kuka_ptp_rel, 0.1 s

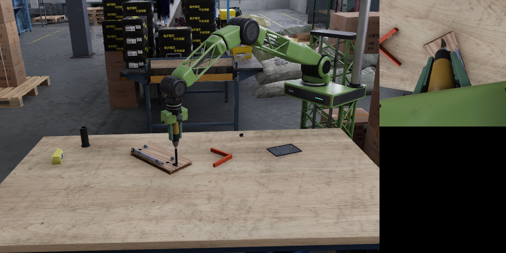R joints -5 63 57 -1 60 97, 1115 95 161, 0 -2 -100, 100 -2 0, 34. Torso joints 698. Base. Camera 1937 1465 845, -51 -78 -37, -83 56 -3

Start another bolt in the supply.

PTP_REL {A1 0.01, A2 0.03, A3 0.04, A4 0.00, A5 -0.07, A6 -0.01}
GRIP(24.0)
